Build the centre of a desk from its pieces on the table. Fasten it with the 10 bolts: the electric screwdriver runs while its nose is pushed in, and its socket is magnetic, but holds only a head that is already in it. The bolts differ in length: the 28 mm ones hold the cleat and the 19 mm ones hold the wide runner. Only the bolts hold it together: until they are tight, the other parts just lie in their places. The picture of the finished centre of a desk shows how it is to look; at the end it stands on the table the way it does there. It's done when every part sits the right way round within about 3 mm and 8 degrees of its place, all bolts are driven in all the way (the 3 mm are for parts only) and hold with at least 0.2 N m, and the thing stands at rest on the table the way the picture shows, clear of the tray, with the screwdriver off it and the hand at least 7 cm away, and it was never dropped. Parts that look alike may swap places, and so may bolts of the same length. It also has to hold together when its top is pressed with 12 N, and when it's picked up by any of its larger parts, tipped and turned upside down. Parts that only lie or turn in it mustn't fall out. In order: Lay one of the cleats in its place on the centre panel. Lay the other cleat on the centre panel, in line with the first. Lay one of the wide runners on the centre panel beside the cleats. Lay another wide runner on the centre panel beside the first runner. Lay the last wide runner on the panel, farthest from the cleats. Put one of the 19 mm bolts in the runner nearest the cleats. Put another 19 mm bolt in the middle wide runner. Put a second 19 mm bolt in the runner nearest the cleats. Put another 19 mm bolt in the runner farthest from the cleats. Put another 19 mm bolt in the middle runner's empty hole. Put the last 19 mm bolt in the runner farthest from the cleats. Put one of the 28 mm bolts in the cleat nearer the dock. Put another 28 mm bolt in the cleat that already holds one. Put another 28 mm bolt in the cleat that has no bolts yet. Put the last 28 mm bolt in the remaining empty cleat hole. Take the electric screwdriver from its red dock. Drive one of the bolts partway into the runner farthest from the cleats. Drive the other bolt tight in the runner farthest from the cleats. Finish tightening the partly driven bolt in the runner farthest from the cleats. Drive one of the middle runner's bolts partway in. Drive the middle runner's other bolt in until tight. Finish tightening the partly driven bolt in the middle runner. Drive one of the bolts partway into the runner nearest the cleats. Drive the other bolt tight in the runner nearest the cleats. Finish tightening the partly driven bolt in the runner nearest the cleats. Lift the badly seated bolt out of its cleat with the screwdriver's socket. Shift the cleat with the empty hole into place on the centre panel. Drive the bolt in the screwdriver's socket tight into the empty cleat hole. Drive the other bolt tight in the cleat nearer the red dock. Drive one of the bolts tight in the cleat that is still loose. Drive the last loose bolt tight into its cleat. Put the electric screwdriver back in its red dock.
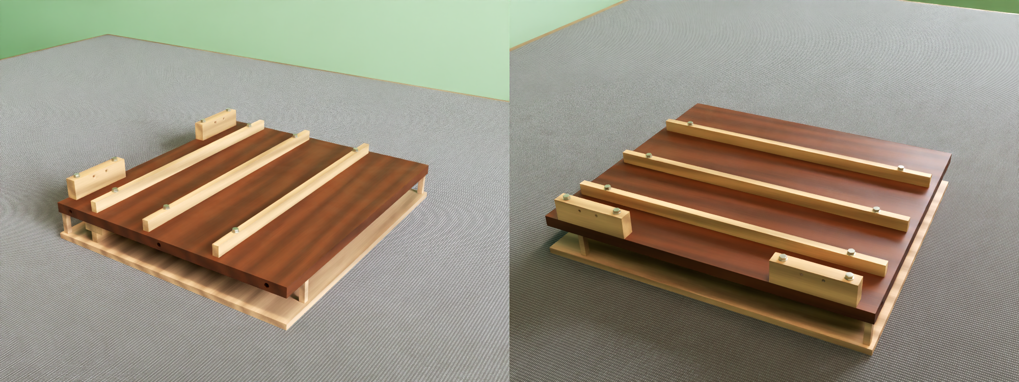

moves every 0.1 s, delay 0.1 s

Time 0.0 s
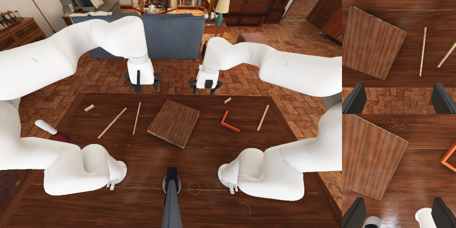C554 R545628378500600500600500497089e598559285 L468607363500600500400500503089e400560284

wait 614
R502501501500502500500
R507504505500506500500
R515510510500513500500
R524517515500522500500
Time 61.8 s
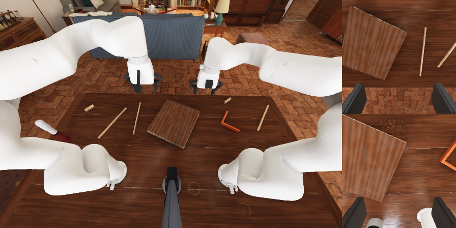C554 R547630379500600500600500491089e598559285 L468607363500600500400500503089e400560284

R531522520500530500500
R533525523500533500500
R535525525500534500497
R536524525500534500500
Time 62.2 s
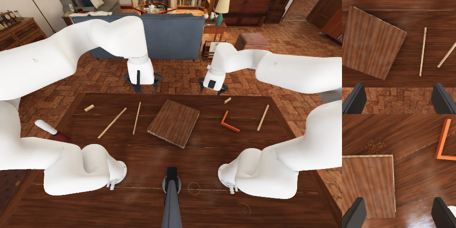C554 R560639388500600499586499448089e593559288 L468607363500600500400500503089e399560284

R537524526501534500500
R535525525501534500500
R534525524501534500500
R534524524501534500500
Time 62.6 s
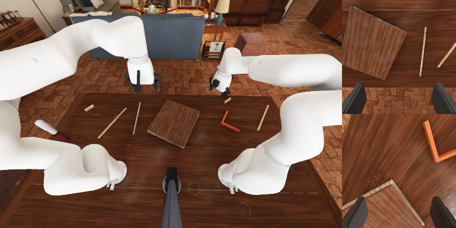C554 R576650399500600499548499413086e584559296 L468607363500600500400500503089e399560284

R536525524501535500500
R535525523501534500500e474513532
R535525522501534500500
R536524523501534500500
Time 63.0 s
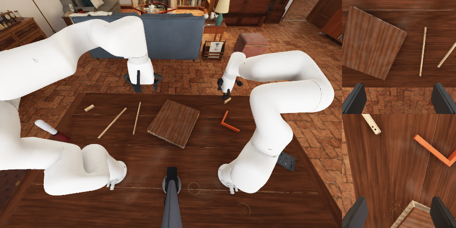C554 R591661409500600499498499400086e572563309 L468607363500600500400500503089e399560284

R537523524501534500500
R536525524500534500500
R536524523500533500500
R534523523501532500500e500529535
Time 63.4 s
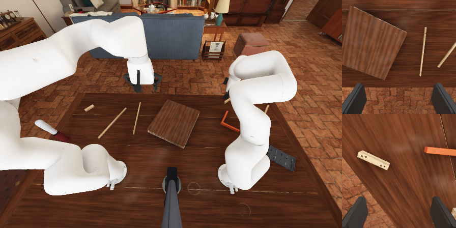C554 R607671419500600499449499414086e567573325 L468607363500600500400500503089e399560284

R529521521501529500500
R520516515501521500500
R512509509501512500500
R503504505
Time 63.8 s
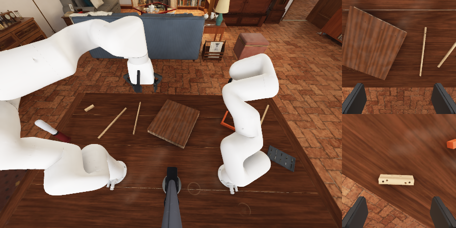C554 R618679427500600500420499439086e568584338 L468607363500600500400500503089e399560284

hold
hold
R500500500500500500500
hold
hold
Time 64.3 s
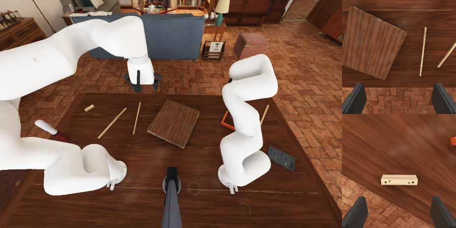C554 R619680428499600500419499441086e569585339 L468607363500600500400500503089e399560284

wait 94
R500505500
R500511500
R500519498
R501522498
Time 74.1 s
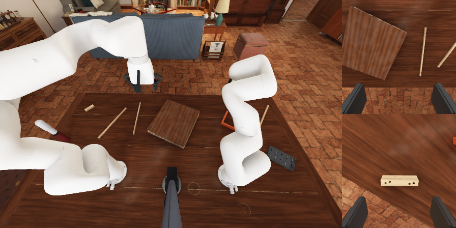C554 R619682428499600500420499441086e569586340 L468607363500600500400500503089e400560284

R501523498
R501521499
R501517500
R500513500
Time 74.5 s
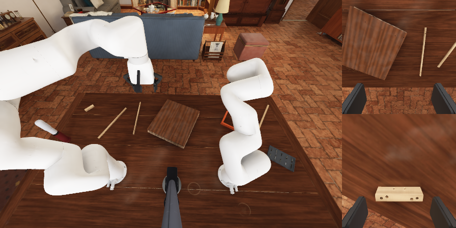C554 R619691427499600500420499441086e569589343 L468607363500600500400500503089e399560284

R501508500e497505503
R500506500
hold
hold
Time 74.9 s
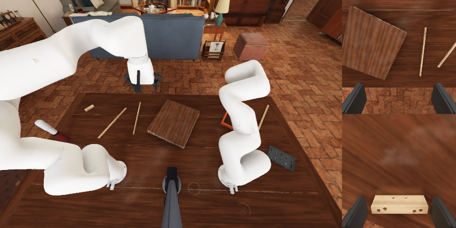C554 R619696427499600500419499441086e568592344 L468607363500600500400500503089e399560284

R501500499500501500476
hold
R500500500
hold
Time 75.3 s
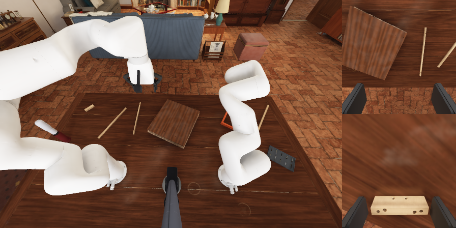C554 R619696427499600500419499441084e568592344 L468607363500600500400500503089e400560284

hold
hold
hold
hold
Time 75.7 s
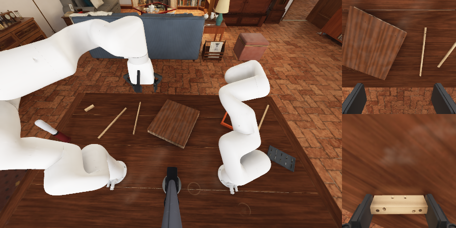C554 R619696427499600500419499441071e568592344 L468607363500600500400500503089e400560284

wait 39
R500500500 L500500500500500500495
R500494500 L500501500500498501500
R500485500 L500502500500495502482
R498470500499502499500 L500503500499492504500
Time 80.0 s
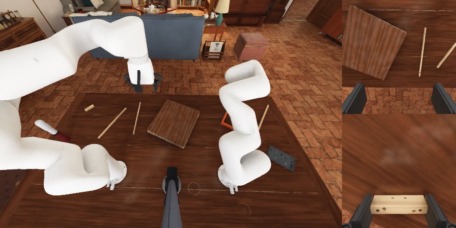C554 R619694427499600500419499441070e568591344 L468607363499600500400499501086e400560284

R494460496497505498500 L500504501499488506474
R484460490493510497500 L501505500498486507500
R476465482488517495500e482495490 L500506500498485508479
R466474478484522494500 L500507502498482509500
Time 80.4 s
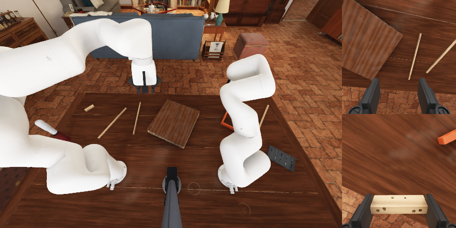C554 R615679424502600493413499451070e566585339 L468609363490599497402490483053e405559286

R460478475481526494500 L501508502497479510484
R459481473479528495500 L501509502495476512500
R459483474479527497500 L501509502493474512496
R458483473478528500500 L503512500491471512500
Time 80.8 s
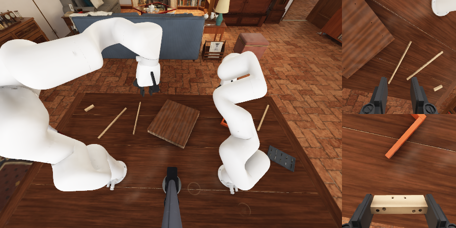C554 R598669413502594467401498488070e559586337 L469612364478596486416474453032e414558291

R457483472478528502500e505513512 L502511501490470512500
R459482472479528504500 L502510501488470511500
R457481472479528506500 L502511501487469509500
R459481474480528508500 L503511502486469507500
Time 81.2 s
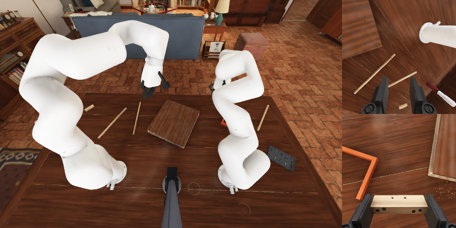C554 R580662401481580443404498530070e560590340 L470617364474588460450452428032e429560301

R459481478482527510500 L504511502486470506500
R458481478483528512500e504489493 L503512501484470504500
R458482478484528514500 L503510501484470502500
R457482477485529516500 L503511502484469500500
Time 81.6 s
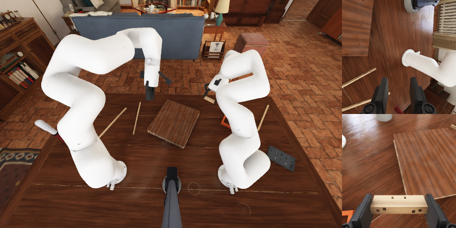C554 R562654391446559440424498565070e563587339 L471622365492575434488434426032e437564312

R460482478487528516500 L505511502485470498500
R459483478489528517500e500470465 L504510503485469497500
R458483477491529518500 L505510503485469495500
R458484476494528519500 L505510504486469493500e490497498
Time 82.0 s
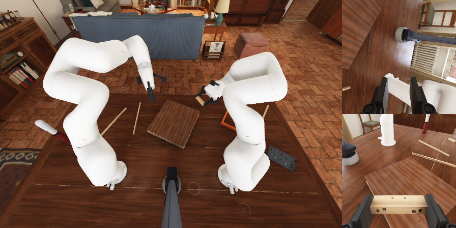C554 R544646381414532460457498590070e563575327 L474627366526558423517418445032e436566318

R460483478496527518500 L505510504487468491500
R460487481496523515500 L504509504488469490500
R459490486496519513500 L503509504489468488500
R460494491497513509500 L505510504490468487500
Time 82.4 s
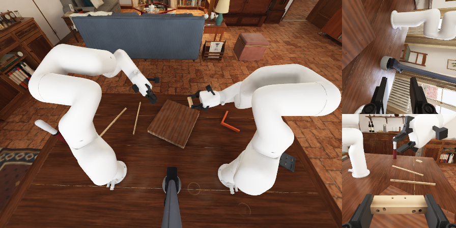C554 R527640373401507492492498600070e572562306 L476631368565538434526407472032e431564316

R464496495499509505500 L503511505491468487500
R469497498 L504510504493469486500
R473499499500502500500 L503510505495469486500
R480499500 L507509504497472487500
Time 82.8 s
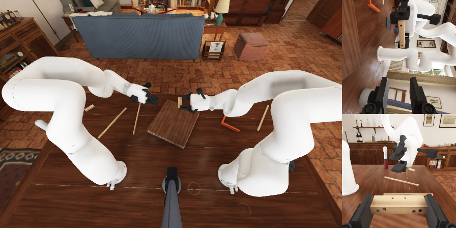C554 R512638371400500502502500600070e580559298 L477635370593515467514401494032e423561309

R485500500500501500500 L513508502498477489500
R493500500 L518504500499485493500
L522501499499491496500
R500500500 L519500499
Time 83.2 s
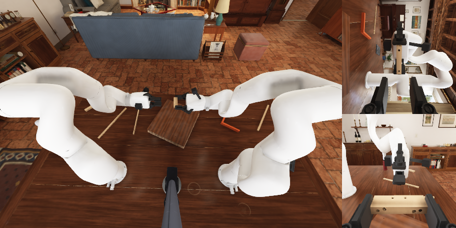C554 R507638371400500503503500600070e579559298 L483638372600501495501400500032e419559303

L514501498500498500500
L507500499
R500500500
hold
